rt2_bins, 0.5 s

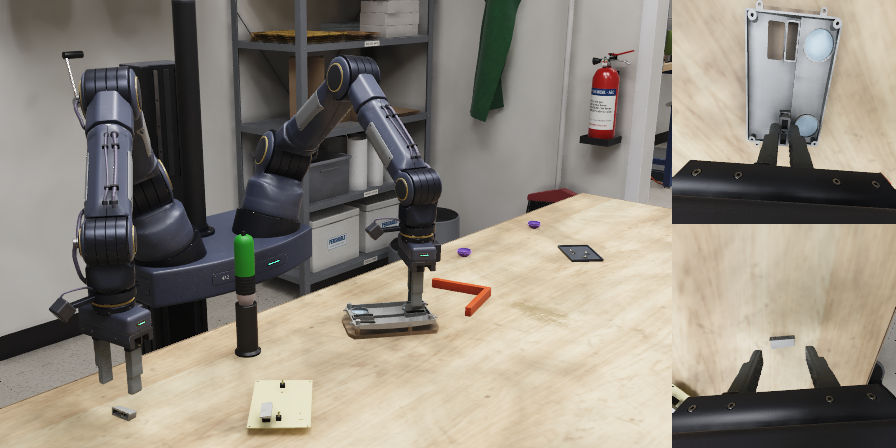R 468 -518 62, 0 0 -100, -98 -18 0, 53. L 571 77 54, 0 -1 -100, -81 59 0, 12. Base. Camera 1499 -1109 644, -67 69 -28, 72 69 0

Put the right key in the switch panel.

0 128 128 128 128 128 128 132 128 128 127 127 127 128 254 128 128 128
